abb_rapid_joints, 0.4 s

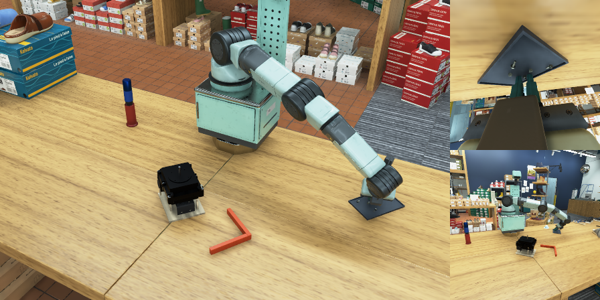R joints -61 92 26 32 6 81 52, 106 548 21, -63 -14 -76, 22 -98 0, 11. Camera 1320 670 973, -72 -40 -57, -48 88 0
MoveAbsJ [-61.3,92.5,25.7,32.0,5.7,81.4,51.5], vmax, fine, tool0;
g_MoveTo 10.9;

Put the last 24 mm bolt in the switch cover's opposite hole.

MoveAbsJ [-61.4,92.9,25.7,31.5,5.7,81.5,51.5], vmax, fine, tool0;
g_MoveTo 0.0;
